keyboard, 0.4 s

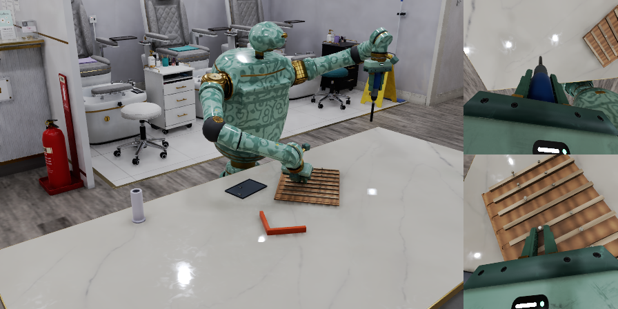R 278 786 1661, 33 75 57, 88 -2 -48, 13. L 619 483 1950, 0 100 0, -95 0 -30, 34. Base. Camera 816, 0 38 93, 100 0 0

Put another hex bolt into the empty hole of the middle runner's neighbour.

R> a6 r21 w1 i1 e2 j3 L> x34
